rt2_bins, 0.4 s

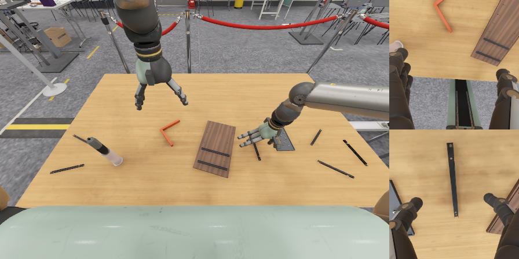R 456 -333 51, -1 5 -100, -4 100 5, 94, tips 0 -59 145, 23 103 129, 0 53 146, -23 103 129. L 455 106 336, -1 0 -100, 0 -100 0, 126, tips 0 76 145, 23 -74 147, 0 -74 147, -23 -74 147. Base. Head 0 55. Camera 127 -2 641, 57 0 -82, 0 -100 0

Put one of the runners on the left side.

0 126 129 111 128 129 130 121 128 137 129 128 128 128 128 117 119 128 128 128 159 166 77 128 128 128 0 128 128 128 128 128 128 128 128 128 128 128 128 128 128 128 128 128
